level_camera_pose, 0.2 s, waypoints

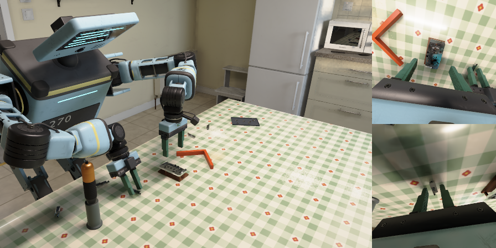R -162 649 868, 39 88 -26, 55 0 84, 30. L -33 555 995, 1 100 0, -59 1 -81, 80. Base. Camera 1429, 1 41 91, 100 -3 0
R460662467539588474555500584030 L492639499501600500441501419080 B500500500

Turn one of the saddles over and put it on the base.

R460663467539588474555500584030
